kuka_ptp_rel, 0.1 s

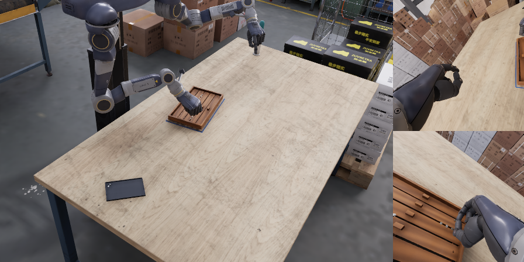R joints -30 -2 -22 103 -21 -66 48, 345 73 53, 0 18 -98, 98 18 3, 0, tips 17 39 106, 19 51 108, 7 44 66, -10 42 59, -22 41 53. L joints 91 63 -57 71 100 -89 -66, 416 507 252, 19 -15 -97, -75 62 -24, 0, tips 33 -78 94, 29 -110 121, 6 -41 64, -10 -38 58, -22 -38 55. Torso joints 610. Base. Camera 1098 -1188 1115, -39 68 -62, 84 54 7

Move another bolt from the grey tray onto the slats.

R: PTP_REL {A1 -1.14, A2 -0.29, A3 -1.28, A4 -0.21, A5 -1.61, A6 -0.32, A7 2.67}
R: GRIP(0.5)
